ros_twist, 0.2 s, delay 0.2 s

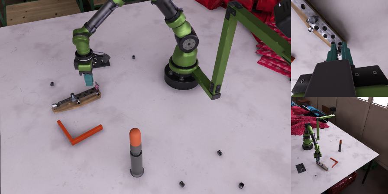R 422 -49 72, 0 0 -100, -31 -95 0, 14. Camera 510 875 858, -25 -67 -70, -93 35 -1

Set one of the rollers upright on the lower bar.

twist: {linear: {x: -0.002, y: 0.001, z: -0.024}, angular: {x: 0.00, y: 0.00, z: 0.00}}
gripper: {position: 0.011}
